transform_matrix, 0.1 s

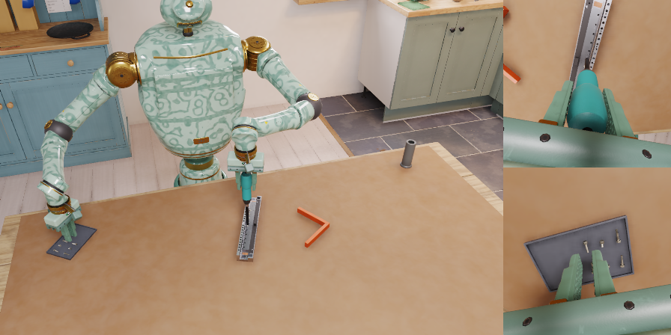R 386 -495 44, 1 0 -100, 80 -60 1, 15. L 479 91 198, 0 0 -100, -35 -94 0, 37. Base. Camera 1577 -175 1108, -78 20 -60, 26 97 -1
right matrix: 0.598 0.801 0.005 0.386 0.801 -0.598 -0.003 -0.495 0.001 0.006 -1.000 0.044; gripper: 0.015
left matrix: 0.938 -0.346 -0.001 0.479 -0.346 -0.938 0.000 0.091 -0.001 0.000 -1.000 0.198; gripper: 0.037
base: 0.000 0.000 0.000

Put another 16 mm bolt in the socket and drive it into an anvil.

right matrix: 0.598 0.801 0.005 0.386 0.801 -0.598 -0.003 -0.495 0.001 0.006 -1.000 0.043
left matrix: 0.938 -0.346 0.000 0.479 -0.346 -0.938 0.000 0.091 0.000 0.000 -1.000 0.199; gripper: 0.027
